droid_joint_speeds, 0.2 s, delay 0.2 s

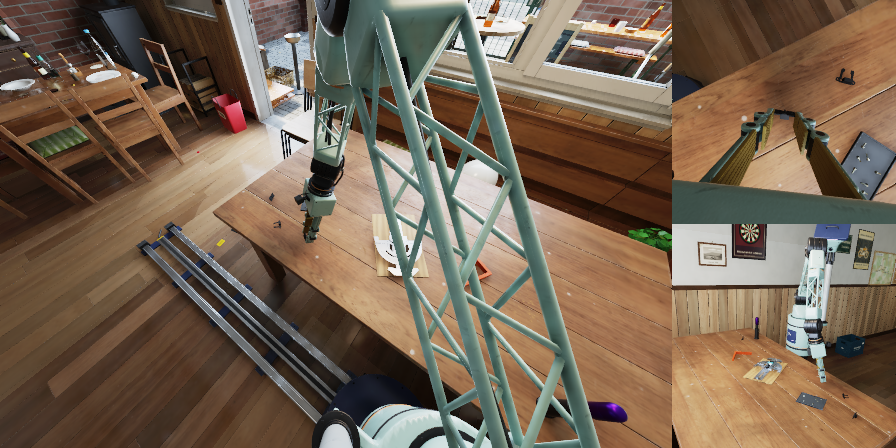R joints -52 51 108 36 28 -124, 409 640 812, -24 15 -96, 60 80 -2, 40. Torso joints 155. Base. Head 34 53. Camera 41 252 1576, 50 34 -80, 56 -83 0

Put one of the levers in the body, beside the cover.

[-0.05, 0.10, -0.34, -0.97, 0.64, 1.30, 0.83, 0.000, 0.000, 0.000, 0.00, 0.00, 0.00]
